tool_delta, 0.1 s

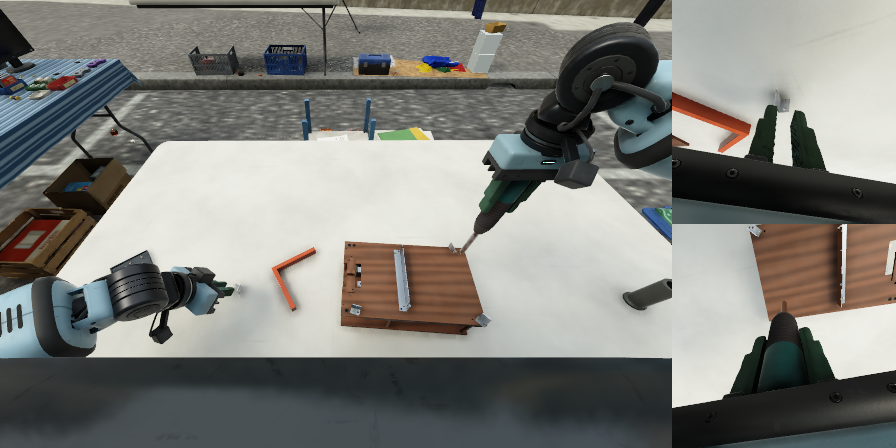R 282 306 286, 0 100 -1, -100 0 0, 32. L -271 557 239, 23 89 40, -84 -2 54, 16. Base. Camera 610, 0 78 62, 100 0 0

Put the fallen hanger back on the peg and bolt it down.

R500500500500500500468 L502492501485493472500 B500500500
